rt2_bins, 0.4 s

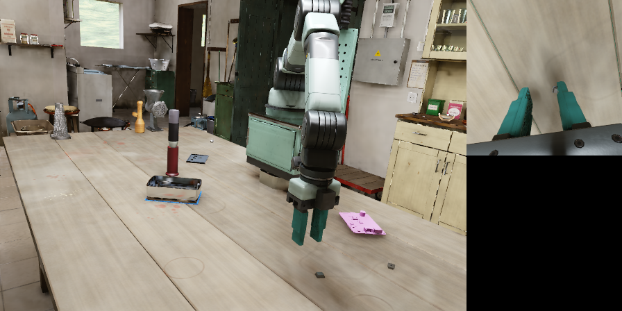R 357 425 79, 0 -1 -100, -98 18 0, 36. Camera 884 850 420, -58 -77 -27, -81 58 8

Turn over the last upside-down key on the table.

0 122 156 110 129 128 137 158
